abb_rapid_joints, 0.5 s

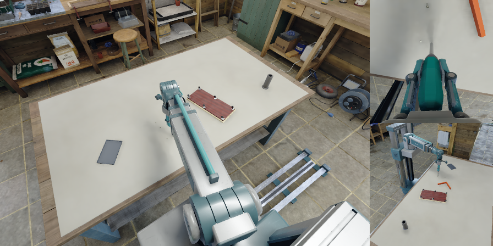R joints 14 86 30 30 1 -86 -29, 553 -127 145, 0 1 -100, 25 -97 -1, 28. Torso joints 680. Base. Camera 18 130 902, 51 -33 -79, -54 -84 0
MoveAbsJ [14.5,85.8,29.7,29.7,0.9,-85.7,-29.2], vmax, fine, tool0;
g_MoveTo 27.9;
Set_torso [680.0];
Set_base [0.0,0.0,0.0];

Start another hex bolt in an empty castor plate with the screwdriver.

MoveAbsJ [14.4,85.6,28.6,28.6,0.8,-85.2,-29.2], vmax, fine, tool0;
g_MoveTo 0.0;
